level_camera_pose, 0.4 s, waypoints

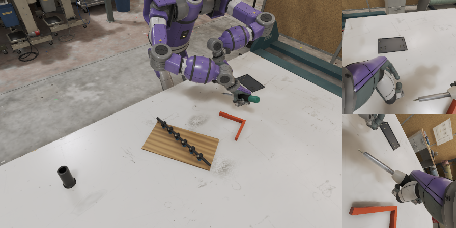R 348 782 852, 15 90 -41, 86 9 51, 0, tips 35 64 103, 20 37 69, 5 36 68, -9 33 62. L 300 777 1041, -6 78 -62, -72 -46 -52, 3, tips 17 -34 106, 18 -60 108, 6 -44 71, -10 -41 65. Base. Camera 1596, 0 69 72, 100 -1 0
R587696463515590459586509551000t500500500i500500500m500500500r500500500 L575694510494578438428454448003t500500500i500500500m500500500r500500500 B500500500

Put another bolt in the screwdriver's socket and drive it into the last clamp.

R561685447492574434596524516000t499501499i501509488m500507491r499510492 L588680515504591458456464418003m500500503
